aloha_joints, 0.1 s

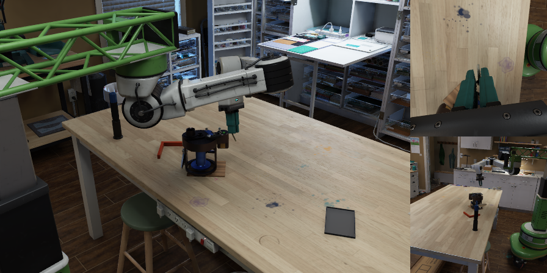R joints 47 102 -100 109 -81 95 142, 708 -7 246, -16 -25 -95, -98 -10 19, 11. Torso joints 419. Base. Camera -337 -894 896, 64 63 -44, 69 -72 -2
[0.823, 1.772, -1.743, 1.899, -1.420, 1.651, 2.486, 0.11, 0.419, 0.000, 0.000, 0.000]

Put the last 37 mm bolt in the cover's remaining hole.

[0.769, 1.757, -1.687, 1.958, -1.398, 1.599, 2.523, 0.00, 0.419, 0.000, 0.000, 0.000]
